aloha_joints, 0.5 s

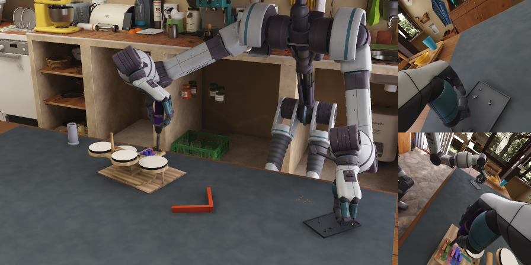R joints 60 57 -15 103 98 -95 -54, 624 -372 954, -2 1 -100, 9 100 0, 24, tips 22 36 153, 34 79 154, 9 82 154. L joints 46 13 0 108 -3 -90 28, 753 330 789, 4 -2 -100, -88 -47 -3, 0, tips 24 -45 133, 27 -72 135, 8 -54 93. Torso joints 421. Base. Camera 2017 472 1547, -84 -41 -37, -44 90 0
[0.798, 0.227, 0.001, 1.877, -0.059, -1.565, 0.489, 0.00, 0.024, -0.045, 0.133, 0.027, -0.072, 0.135, 0.008, -0.054, 0.093, 1.041, 0.990, -0.262, 1.799, 1.714, -1.662, -0.950, 0.21, 0.022, 0.036, 0.153, 0.034, 0.079, 0.154, 0.009, 0.082, 0.154, 0.421, 0.000, 0.000, 0.000]

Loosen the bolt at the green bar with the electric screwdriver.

[0.798, 0.227, 0.001, 1.877, -0.059, -1.564, 0.489, 0.00, 0.024, -0.045, 0.133, 0.027, -0.071, 0.135, 0.009, -0.055, 0.093, 1.040, 0.989, -0.261, 1.797, 1.719, -1.662, -0.950, 0.08, 0.024, 0.060, 0.145, 0.031, 0.069, 0.151, 0.008, 0.067, 0.147, 0.421, 0.000, 0.000, 0.000]
